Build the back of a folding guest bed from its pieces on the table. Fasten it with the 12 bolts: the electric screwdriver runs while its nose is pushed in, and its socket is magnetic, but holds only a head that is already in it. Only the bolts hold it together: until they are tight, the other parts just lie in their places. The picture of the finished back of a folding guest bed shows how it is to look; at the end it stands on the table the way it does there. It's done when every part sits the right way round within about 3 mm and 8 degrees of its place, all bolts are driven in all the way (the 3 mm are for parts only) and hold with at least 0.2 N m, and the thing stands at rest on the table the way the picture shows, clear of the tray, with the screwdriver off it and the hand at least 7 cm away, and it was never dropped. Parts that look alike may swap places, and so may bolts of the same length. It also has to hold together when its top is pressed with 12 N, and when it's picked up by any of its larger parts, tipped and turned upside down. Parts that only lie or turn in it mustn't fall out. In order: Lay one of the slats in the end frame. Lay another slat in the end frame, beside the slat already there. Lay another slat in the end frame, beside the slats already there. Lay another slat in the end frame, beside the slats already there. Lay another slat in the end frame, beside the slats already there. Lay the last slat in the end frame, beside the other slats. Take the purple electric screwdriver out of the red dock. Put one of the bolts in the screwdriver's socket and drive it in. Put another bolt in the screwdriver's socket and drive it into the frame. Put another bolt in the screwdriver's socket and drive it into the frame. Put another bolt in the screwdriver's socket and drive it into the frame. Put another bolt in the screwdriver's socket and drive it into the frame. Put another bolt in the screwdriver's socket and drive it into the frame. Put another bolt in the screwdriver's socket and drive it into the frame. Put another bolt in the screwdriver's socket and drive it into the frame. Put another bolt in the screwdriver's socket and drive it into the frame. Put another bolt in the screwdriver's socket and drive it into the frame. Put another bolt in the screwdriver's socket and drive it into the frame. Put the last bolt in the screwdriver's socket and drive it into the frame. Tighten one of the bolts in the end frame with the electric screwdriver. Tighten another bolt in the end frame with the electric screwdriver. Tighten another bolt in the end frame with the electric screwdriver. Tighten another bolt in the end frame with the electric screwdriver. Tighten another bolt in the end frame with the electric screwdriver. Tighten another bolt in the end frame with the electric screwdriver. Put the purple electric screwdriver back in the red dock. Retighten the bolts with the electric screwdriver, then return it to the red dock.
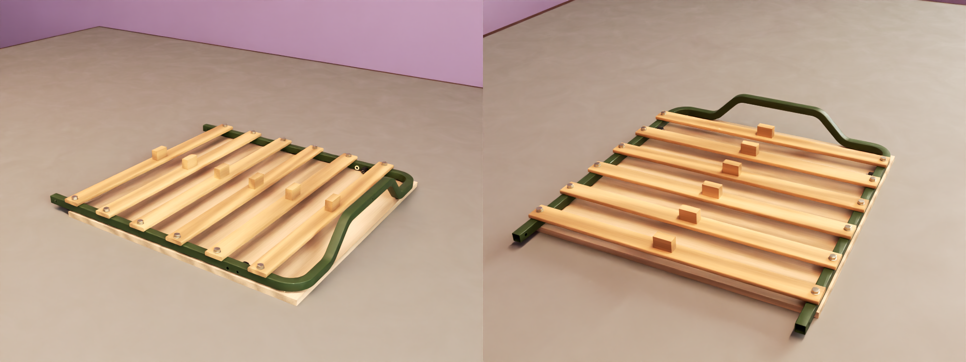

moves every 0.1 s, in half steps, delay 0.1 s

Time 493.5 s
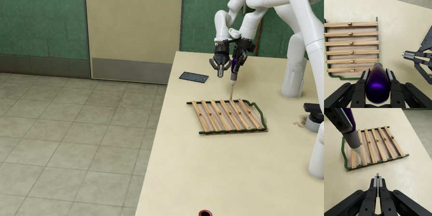C528 R571685694493570429401501511002e622564761 L583663671478598500488498599036e624559602

hold
L502512498
hold
hold
L502512498
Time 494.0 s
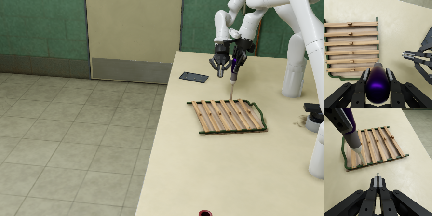C528 R571685694493570429401501511002e622564761 L583663671478598499488498599036e624560602

hold
L502512498
hold
L502512498
hold
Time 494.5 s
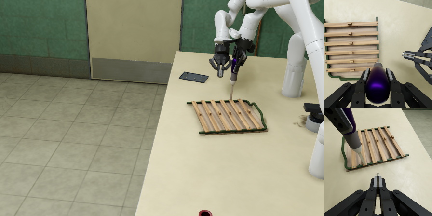C528 R571685694493570429401501511002e622564761 L583663671478598499488498599036e624560602

hold
L502512498
hold
hold
hold
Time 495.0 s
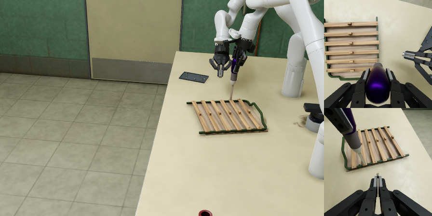C528 R571685694493570429401501511002e622564761 L583663671478598499488498599036e624560602

hold
hold
L502508498
L500502498
L500500500
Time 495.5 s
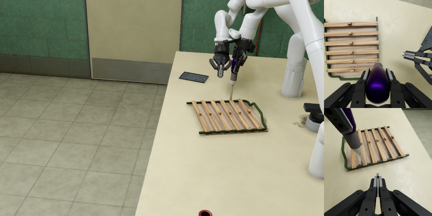C528 R571685694493570429401501511002e622564761 L583663671478598499488498599036e624560602

L500498500
hold
hold
hold
hold
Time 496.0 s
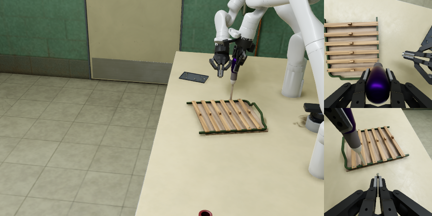C528 R571685694493570429401501511002e622564761 L583663671478598499488498599036e624560602

hold
hold
hold
hold
hold
